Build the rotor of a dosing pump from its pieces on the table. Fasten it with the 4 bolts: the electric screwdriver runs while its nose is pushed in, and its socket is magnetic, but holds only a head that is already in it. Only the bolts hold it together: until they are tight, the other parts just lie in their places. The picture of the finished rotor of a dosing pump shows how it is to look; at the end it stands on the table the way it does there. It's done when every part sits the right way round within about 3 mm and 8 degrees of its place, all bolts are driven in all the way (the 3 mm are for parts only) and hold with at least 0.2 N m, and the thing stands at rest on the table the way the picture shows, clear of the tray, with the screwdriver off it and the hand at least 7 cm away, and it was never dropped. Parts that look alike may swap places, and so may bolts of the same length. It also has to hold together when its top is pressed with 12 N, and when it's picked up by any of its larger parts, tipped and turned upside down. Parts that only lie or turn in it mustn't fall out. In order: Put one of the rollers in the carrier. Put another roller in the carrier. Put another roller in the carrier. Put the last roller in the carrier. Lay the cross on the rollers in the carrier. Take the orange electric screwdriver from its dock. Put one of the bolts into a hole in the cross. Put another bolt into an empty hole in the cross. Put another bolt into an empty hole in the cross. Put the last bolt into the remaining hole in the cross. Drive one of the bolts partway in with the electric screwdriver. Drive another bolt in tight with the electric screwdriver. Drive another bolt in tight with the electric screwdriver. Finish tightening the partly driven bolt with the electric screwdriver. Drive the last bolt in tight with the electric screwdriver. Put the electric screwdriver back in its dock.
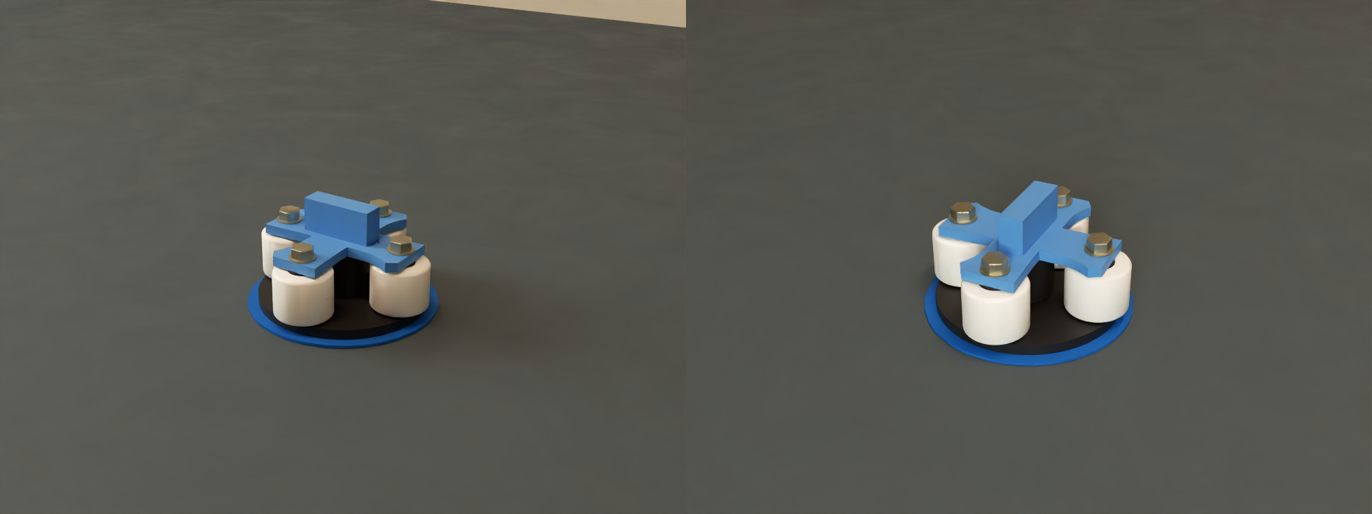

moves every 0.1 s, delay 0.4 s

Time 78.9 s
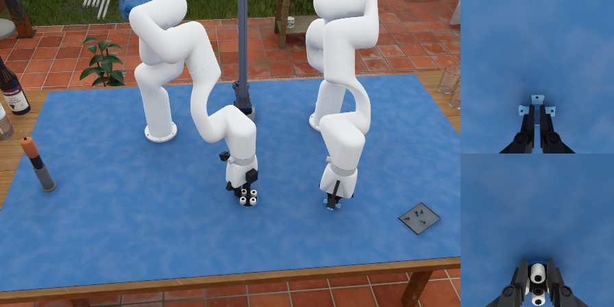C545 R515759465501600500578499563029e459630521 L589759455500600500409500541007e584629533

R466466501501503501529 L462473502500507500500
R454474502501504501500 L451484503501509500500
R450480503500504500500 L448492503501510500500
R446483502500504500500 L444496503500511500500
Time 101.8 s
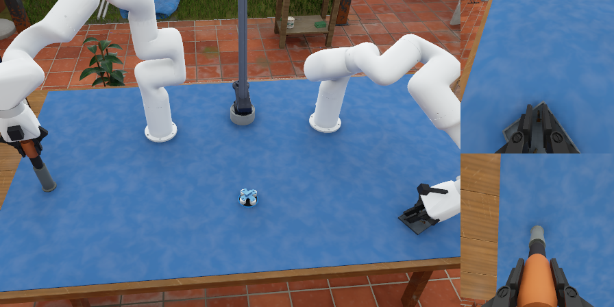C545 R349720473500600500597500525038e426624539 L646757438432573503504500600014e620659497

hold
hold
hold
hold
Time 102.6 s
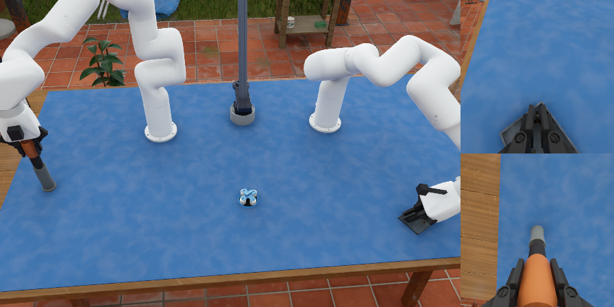C545 R349720473500600500597500525038e426624539 L646758438432573503505500600009e620659497

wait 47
L499495500
L499489500
L498478501
L495471504499501499500
L485467512496502495500
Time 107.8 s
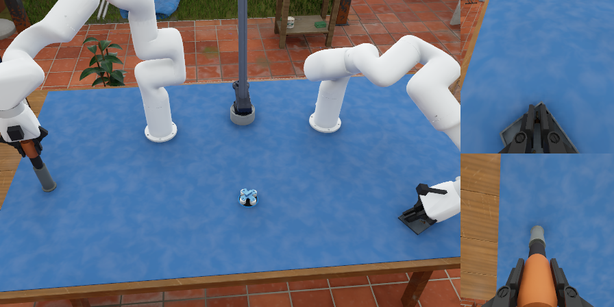C545 R349720473500600500597500525038e426624539 L646758438432573503505500600008e620659497

L473471521493503492500
L462480529491505490500e461450546
L459490533492505488500
L454495535492506488500
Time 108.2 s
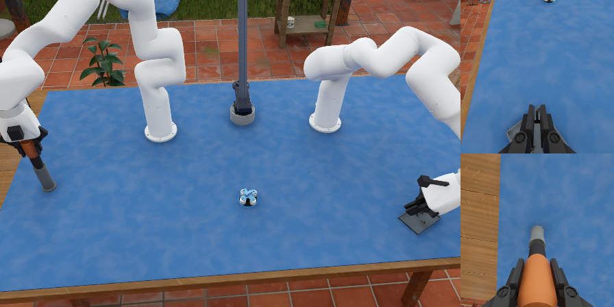C545 R349720473500600500597500525038e426624539 L645749439433574502505502600008e618654500

L457496533491506487500
L456498534491506487500
L455498533492506487500
L454498532492506487500
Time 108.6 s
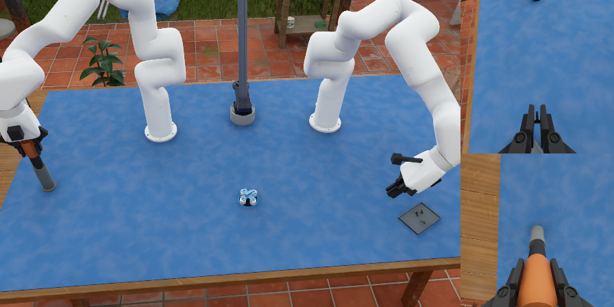C545 R349720473500600500597500525038e426624539 L627741453446584496514514598008e603631524

L453497529491507486500
L453497526491507486500
L451498524491507486500
L451499517492507486500
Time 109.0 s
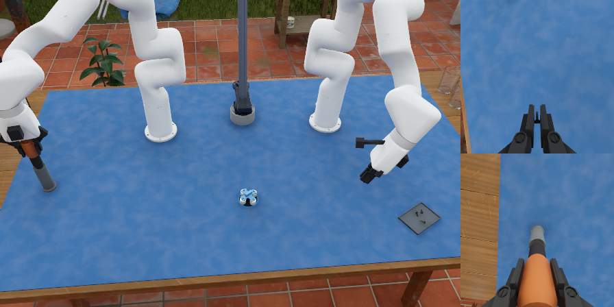C545 R349720473500600500597500525038e426624539 L609740467461591489525522594008e609623556

L449499512493507486500
L448499508494507485500
L446500506494508485500
L446502502494508486500
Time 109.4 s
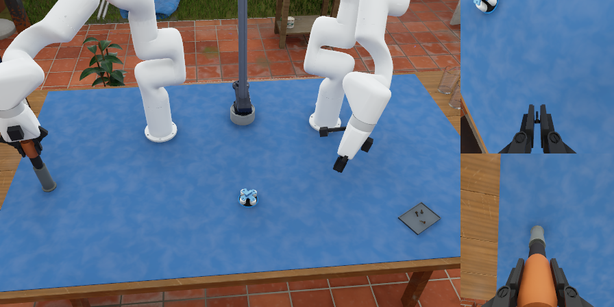C545 R349720473500600500597500525038e426624539 L592739475477595481538527589008e613625572

L445503499494507486500
L446504495495507486500
L445504492495507485500
L448504490496507485500
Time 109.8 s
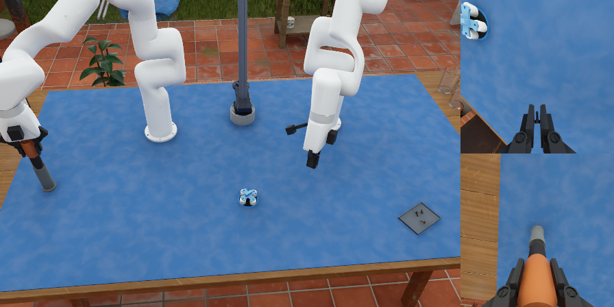C545 R349720473500600500597500525038e426624539 L567739478498596473554524581008e603624573

L448503488496507485500
L450502486496506486500
L447504486496506485500
L449507488496506485500
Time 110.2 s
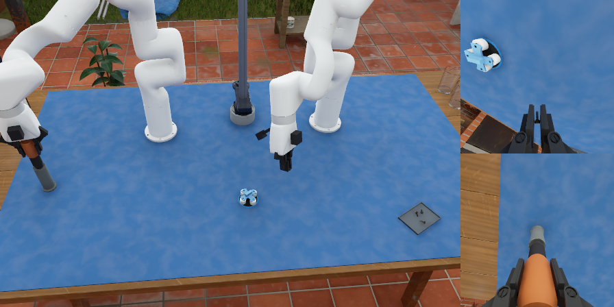C545 R349720473500600500597500525038e426624539 L545741475515593466566516573008e593623557

L454511489497505486500
L465518493497504490500
L478524495498502493500
L491523499
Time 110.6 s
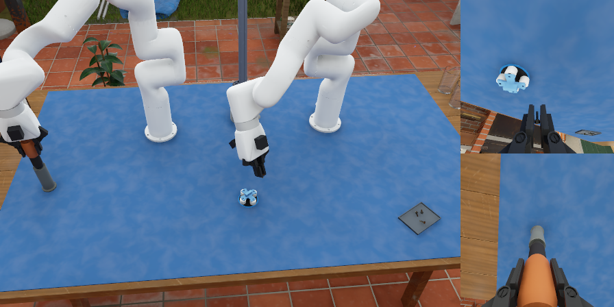C545 R349720473500600500597500525038e426624539 L524743470530587460575505566008e586630530

L498515499
L501507500500501500500
hold
hold
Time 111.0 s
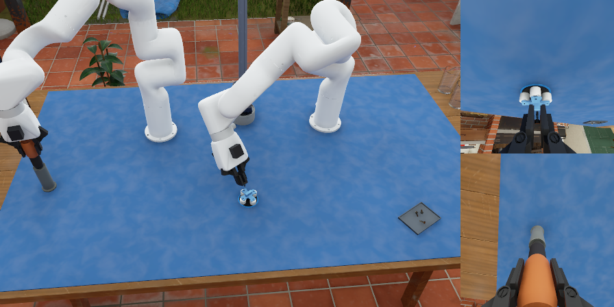C545 R349720473500600500597500525038e426624539 L513751467538582457577499564008e575640518

L500500500
hold
hold
hold
hold
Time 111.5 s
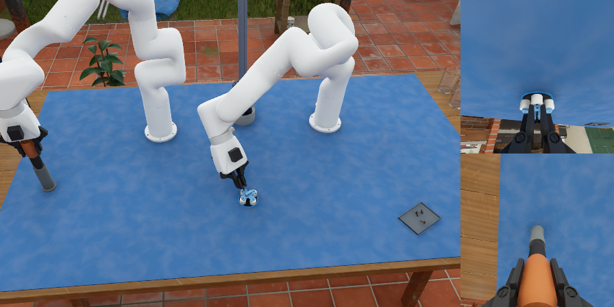C545 R349720473500600500597500525038e426624539 L514753467537582456577499563008e574641518

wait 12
L500501500
L501503499
L501504499
L500503499
L499502500
hold
L500502500
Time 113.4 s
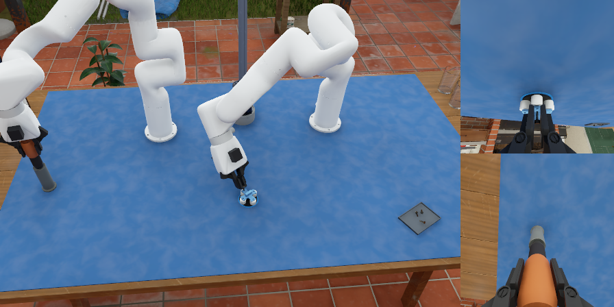C545 R349720473500600500597500525038e426624539 L514754467537582456577499564008e574641517

L500503500
L500500500
hold
hold
hold
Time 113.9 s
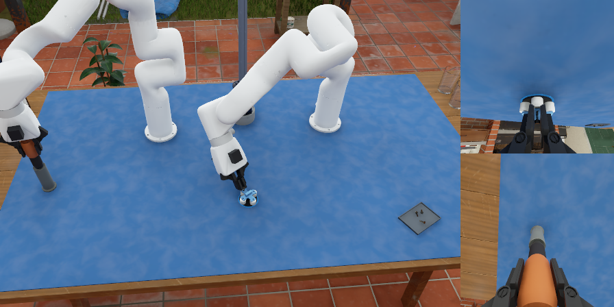C545 R349720473500600500597500525038e426624539 L514754467537582456577499564008e574641517

hold
hold
hold
hold
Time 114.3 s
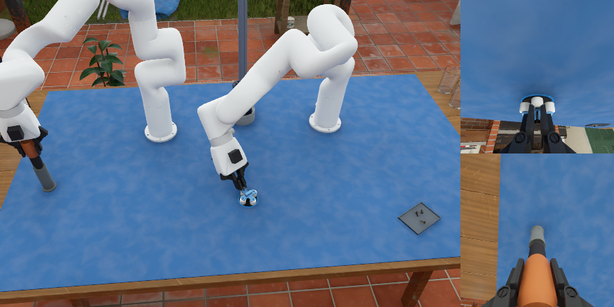C545 R349720473500600500597500525038e426624539 L514754467537582456577499563008e574641517

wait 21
L501500500499500499500
hold
L500501500
hold
hold
L500501500
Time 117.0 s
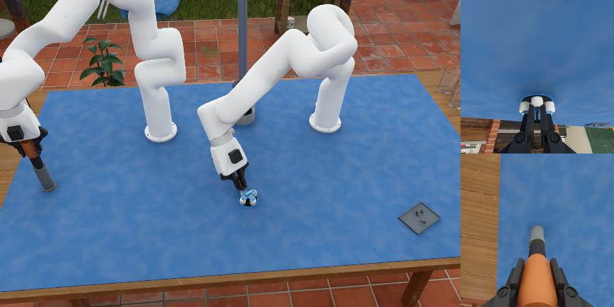C545 R349720473500600500597500525038e426624539 L514754467538581456577499563008e574641517

L500502501
hold
L500503501
hold
L500500500500500500500
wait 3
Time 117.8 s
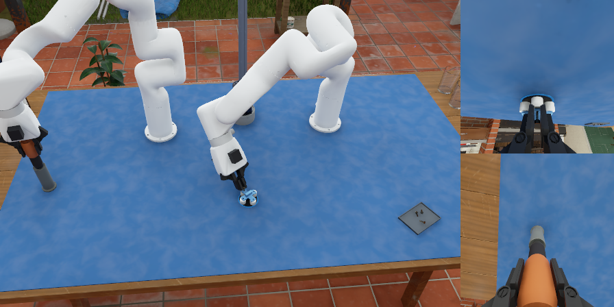C545 R349720473500600500597500525038e426624539 L514754467538581455577499564008e573642517

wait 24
L500499500
L500498500499500499500
L501498499
hold
hold
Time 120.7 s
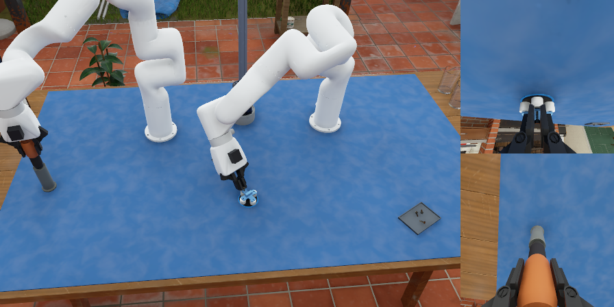C545 R349720473500600500597500525038e426624539 L514754467538581455577499564008e573642517

hold
L500501500
L500502500
hold
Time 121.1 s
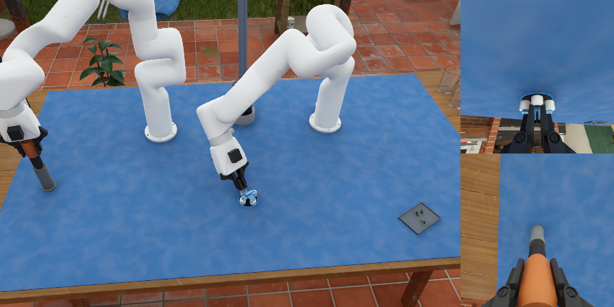C545 R349720473500600500597500525038e426624539 L514754467539580455577499564008e573641517

hold
hold
hold
hold
hold
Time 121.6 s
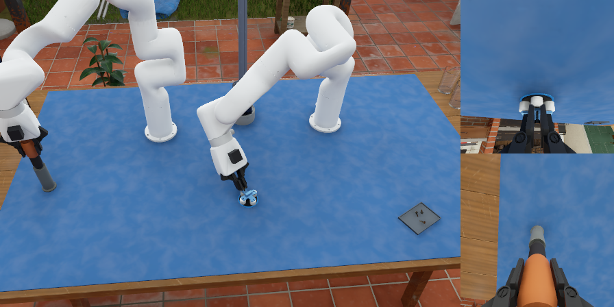C545 R349720473500600500597500525038e426624539 L514754467539580455577499564008e573642517

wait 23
L500499500499500500500
hold
L500499501
L500500501500500499500
hold
L500501500
hold
L500502500
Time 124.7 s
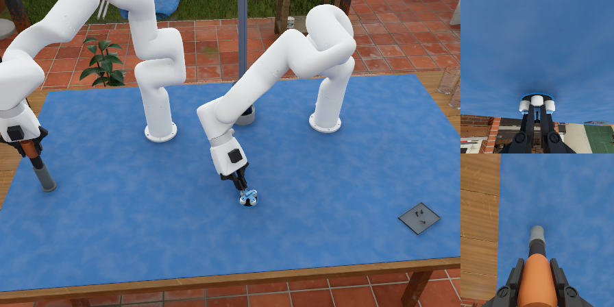C545 R349720473500600500597500525038e426624539 L514754467539580454577499564008e573642517

hold
hold
L500501500
hold
